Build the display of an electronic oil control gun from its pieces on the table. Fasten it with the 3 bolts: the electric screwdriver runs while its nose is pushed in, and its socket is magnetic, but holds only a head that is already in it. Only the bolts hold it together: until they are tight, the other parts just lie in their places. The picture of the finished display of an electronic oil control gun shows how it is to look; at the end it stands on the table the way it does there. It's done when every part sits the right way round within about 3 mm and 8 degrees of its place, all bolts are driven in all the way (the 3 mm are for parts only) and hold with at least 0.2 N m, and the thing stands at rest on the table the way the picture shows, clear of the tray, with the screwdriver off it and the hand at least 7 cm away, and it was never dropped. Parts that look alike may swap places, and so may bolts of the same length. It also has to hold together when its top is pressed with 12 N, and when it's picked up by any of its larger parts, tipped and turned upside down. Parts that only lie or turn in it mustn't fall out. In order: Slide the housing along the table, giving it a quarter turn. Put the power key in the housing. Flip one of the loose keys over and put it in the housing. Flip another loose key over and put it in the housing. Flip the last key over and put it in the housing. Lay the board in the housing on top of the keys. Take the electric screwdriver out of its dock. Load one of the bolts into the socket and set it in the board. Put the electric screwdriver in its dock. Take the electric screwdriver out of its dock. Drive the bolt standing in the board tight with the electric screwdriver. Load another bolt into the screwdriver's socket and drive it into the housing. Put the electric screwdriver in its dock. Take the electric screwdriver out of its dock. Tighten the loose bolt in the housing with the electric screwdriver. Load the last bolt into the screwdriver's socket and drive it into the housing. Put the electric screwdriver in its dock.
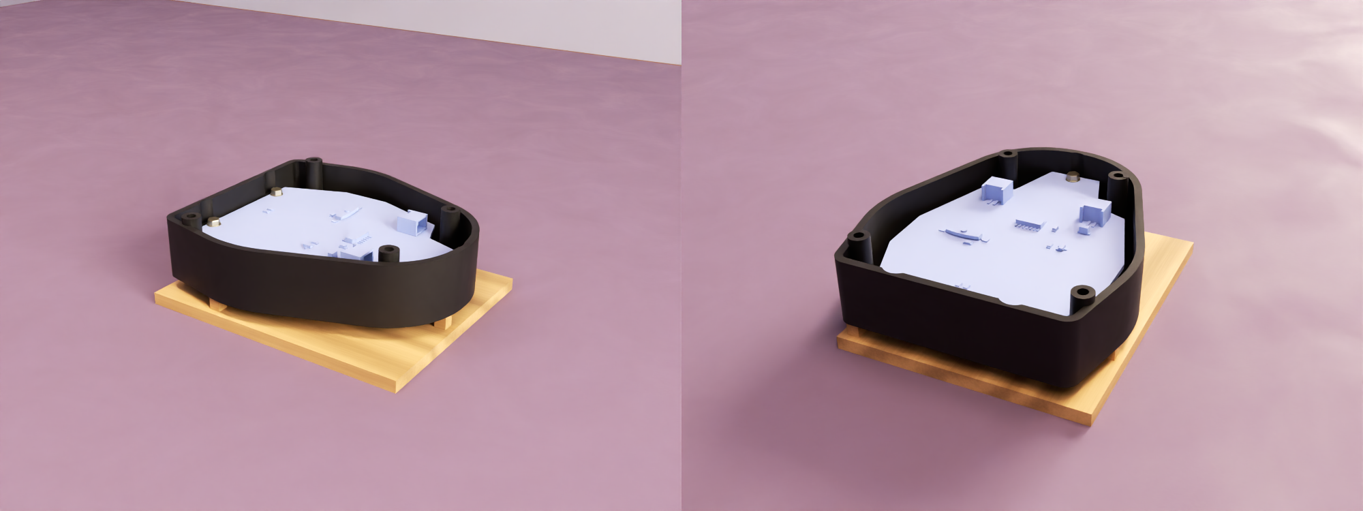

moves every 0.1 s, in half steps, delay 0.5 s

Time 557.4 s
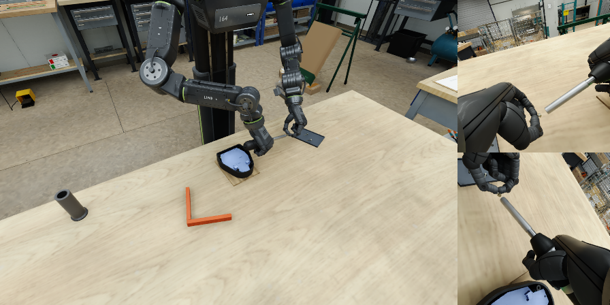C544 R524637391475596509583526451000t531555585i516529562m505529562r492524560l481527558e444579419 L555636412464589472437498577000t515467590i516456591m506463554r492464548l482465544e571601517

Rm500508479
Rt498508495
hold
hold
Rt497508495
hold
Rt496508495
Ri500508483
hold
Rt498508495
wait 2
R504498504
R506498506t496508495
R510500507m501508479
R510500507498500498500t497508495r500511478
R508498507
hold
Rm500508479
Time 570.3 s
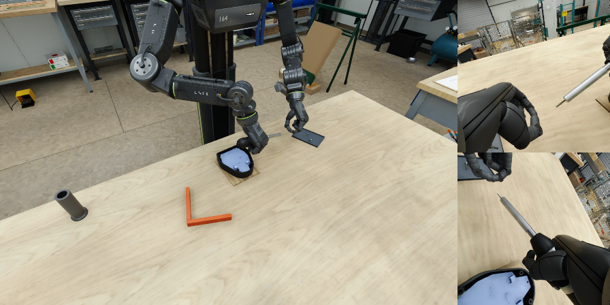C544 R518628384474597499586523455000t531554586i516529562m505529562r493524560l481527558e437574417 L554632411464589473439499579000t515466590i516458591m506463554r492464548l482465544e572600516

R501472492466472506500m499508479r499511478 L432528464503516492500
R501472492468472506500 L448520473502512494500
R501474492467472508500 L467512484
R501474490467472508500
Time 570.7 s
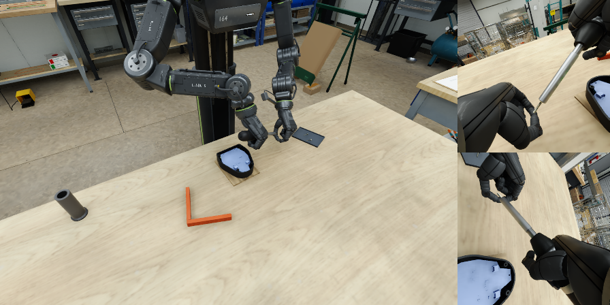C544 R517623380472593475592519466000t531554586i516529562m505529562r493524560l481527558e435572415 L540639403467592480448499585000t515466590i516458591m506463554r492464548l482465544e564600505

R501474492468472506500
R499474492468472506500m500508479
R499474492468470506500t496509494r498511478
R499476492468470506500
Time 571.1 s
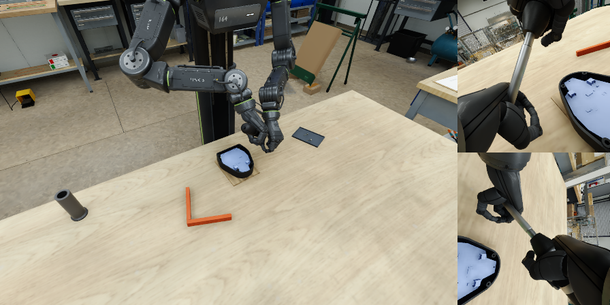C544 R517618377474584451596517479000t531554586i516529562m504528562r493524560l481527558e432570415 L530643398469594485455500589000t515466590i516458591m506463554r492464548l482465544e558598497

R499476490467472508500i501508483
R499476490467472508500
R497476488467472508500e480480497
R497476488468472506500t497509495
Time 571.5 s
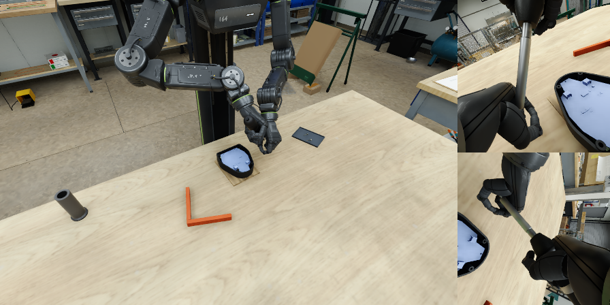C544 R517613374482570431598518493000t531554586i516529562m504528562r493524560l481527558e429568415 L529643397469594485455500589000t515466590i516458591m506463554r492464548l482465544e558598497

R497476488468472506500m501508479
R497476488468472506500
R497476488467472508500r499511478
R497478488467470508500t497509494i500508483
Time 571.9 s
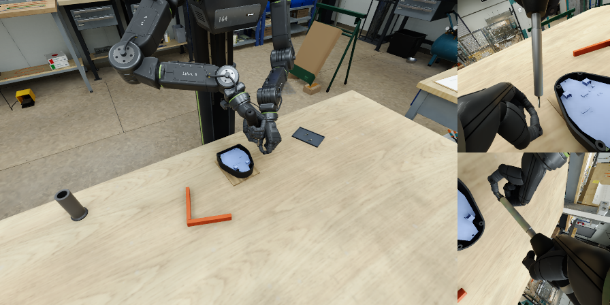C544 R517609371492554416597523506000t531554586i516529561m504528562r492524560l481527558e426566415 L529643397469594485455500589000t515466590i516458591m506463554r492464548l482465544e558598497

R497480486467472508500
R497488488470472506500
R497510492478480505500
R498530496486486503500
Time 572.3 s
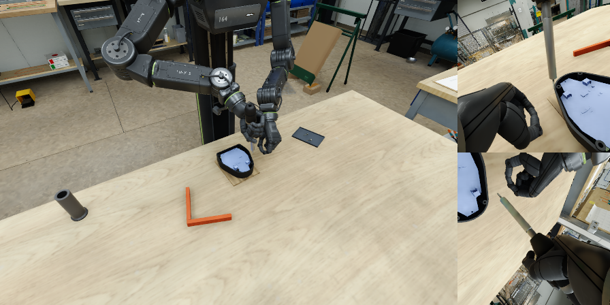C544 R517604368506535407594529517000t531554586i517529561m505528562r492524560l481527558e422563416 L529643397469594485455500589000t515466590i516458591m506463554r492464548l482465544e558598497

R500536500
R502530502
R500518504m500509479
Rt498509495
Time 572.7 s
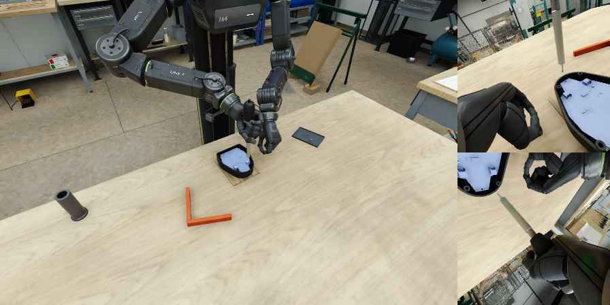C544 R516602365520518404589537526000t531554586i516529561m505528562r493524560l481527558e418562417 L529643397469594485455500589000t515466590i516458591m506463554r492464548l482465544e558598497

hold
hold
Rt496509494
hold
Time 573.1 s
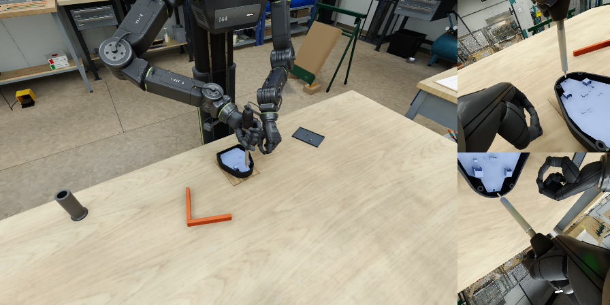C544 R517608365523515404588538527000t531554586i516529561m505528562r493524560l481527558e419566419 L529643397469594485455500589000t515466590i516458591m506463554r492464548l482465544e558598497

hold
hold
Rt498509494
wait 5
Rt497508495m499509479
hold
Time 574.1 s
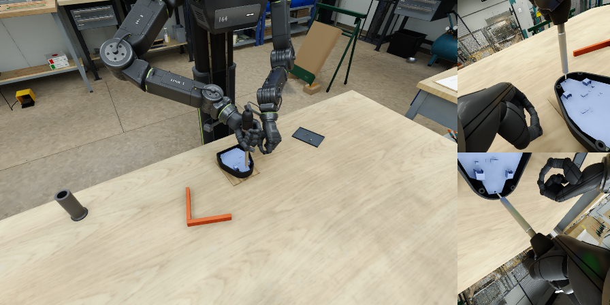C544 R516608365523515404588538527000t532554585i516529561m505528562r493524560l481527558e419566419 L529643397469594485455500589000t515466590i516458591m506463554r492464548l482465544e558598497

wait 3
Rm500509479r500511478
hold
Rt496509495
hold
Rr499511478
hold
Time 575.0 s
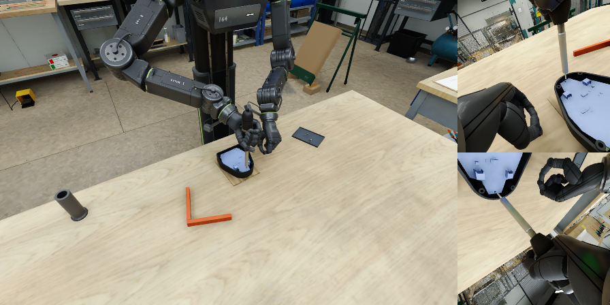C544 R516608365523515404588538527000t531554586i516529561m504528562r493524560l481527558e419566419 L529643397469594485455500589000t515466590i516458591m506463554r492464548l482465544e558598497

Rm501509479
hold
R502498504502500502500
R504500502
R506504502502500502500
R506506502502500502500r498511478
R506506502502500504500
R504506502
R502506502m500509479
R500506504
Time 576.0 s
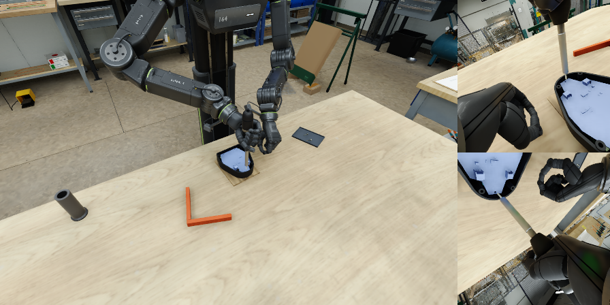C544 R517609365523516404588539527000t531554586i516529561m505528562r493524560l481527558e420566418 L529643397469594485455500589000t515466590i516458591m506463554r492464548l482465544e558598497

R500504504
R500504504
R500498504
R502496502t497509494
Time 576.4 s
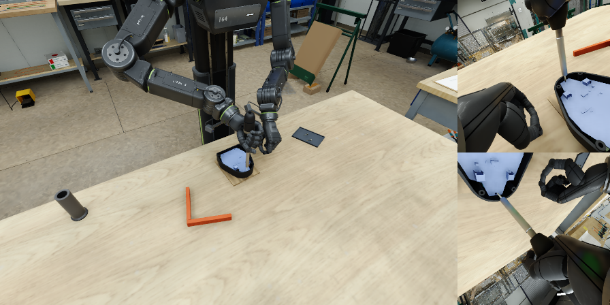C544 R518610364523516404587540528000t531554586i516529561m505528562r492524560l481527558e421566418 L529643397469594485455500589000t515466590i516458591m506463554r492464548l482465544e558598497

R502496502
Rr499511478
hold
hold
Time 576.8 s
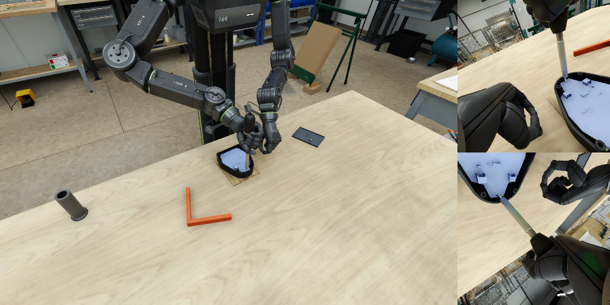C544 R517611365523517404587540528000t531554586i516529561m505528562r492524560l481527558e421567418 L529643397469594485455500589000t515466590i516458591m506463554r492464548l482465544e558598497

hold
Rm500509479
hold
hold
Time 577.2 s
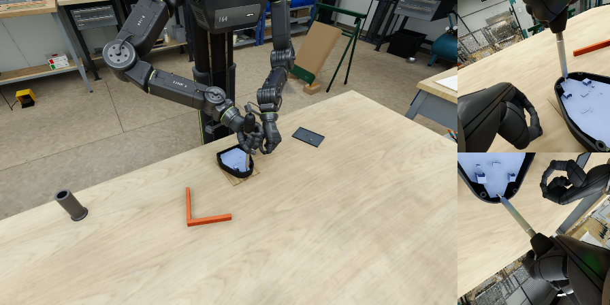C544 R518611364523517404587540528000t531554586i516529561m505528562r492524560l481527558e421567418 L529644397469594485455500589000t515466590i516458591m506463554r492464548l482465544e558598497

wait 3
Rr500511478
R500498502
Rl501506480
R500500500
hold
R500500500r499511478
R500500498
hold
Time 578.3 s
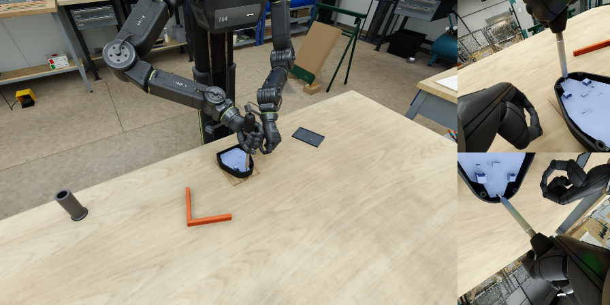C544 R518611364523517404587540528000t531554586i516529561m505528562r493524560l481527558e421567418 L529643397469594485455500589000t515466590i516458591m506463554r492464548l482465544e558598497

R500498498
R500498498
R500498498i500508484
Rt498508495r498511478
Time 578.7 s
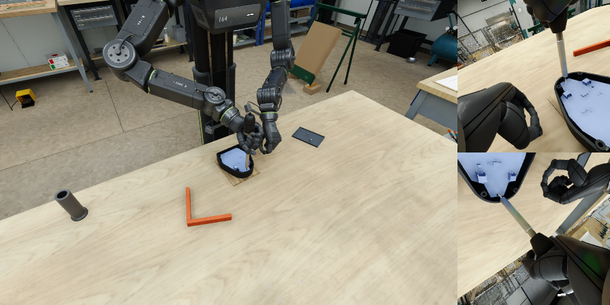C544 R518611364523517404587540528000t531554586i516529561m505528562r493524560l481527558e421567418 L529643397469594485455500589000t515466590i516458591m506463554r492464548l482465544e558598497

hold
hold
R502496504
R502498506
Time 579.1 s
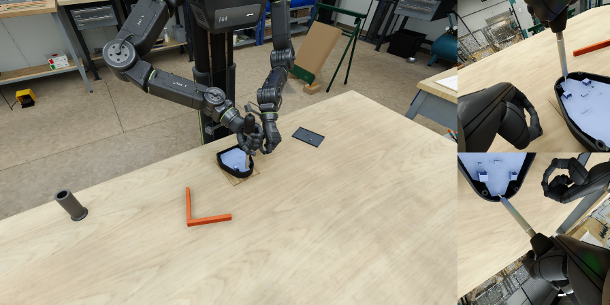C544 R517611363523517404587540528000t531554586i516529561m505528562r493524560l481527558e421566418 L529643397469594485455500589000t515466590i516458591m506463554r492464548l482465544e558598497

R501498508
hold
hold
Rt497509495
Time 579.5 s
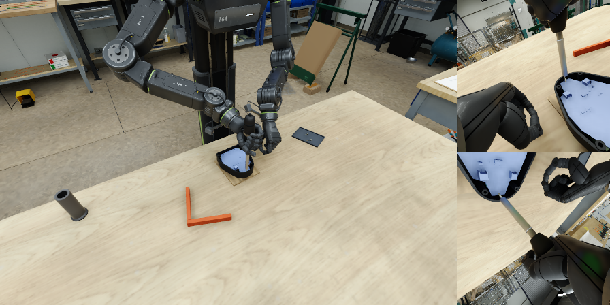C544 R517611363523517404587540528000t532554586i516529561m505528562r492524560l481527558e421566418 L529643397469594485455500589000t515466590i516458591m506463554r492464548l482465544e558598497

hold
Rr499511478
hold
Rl500505480
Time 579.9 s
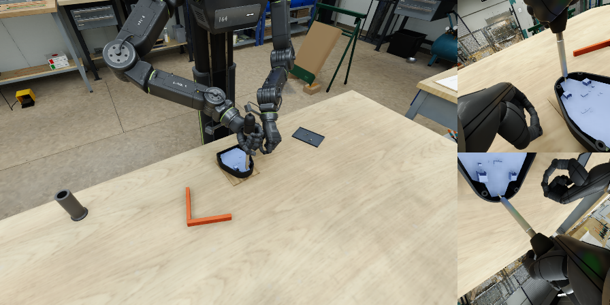C544 R518611364523517404587540528000t532554586i516529561m505528562r492524560l481527558e421567418 L529643397469594485455500589000t515466590i516458591m506463554r492464548l482465544e558598497

Rt496509494
R500498502e499530522
hold
hold
hold
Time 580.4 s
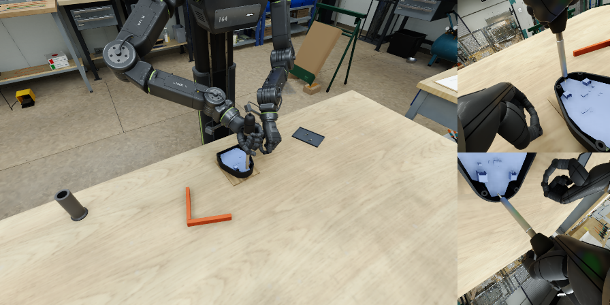C544 R518611364523517404587540527000t532554586i516529561m505528562r493524560l481527558e421567418 L529643397469594485455500589000t515466590i516458591m506463554r492464548l482465544e558598497

Rl501506480
hold
hold
hold
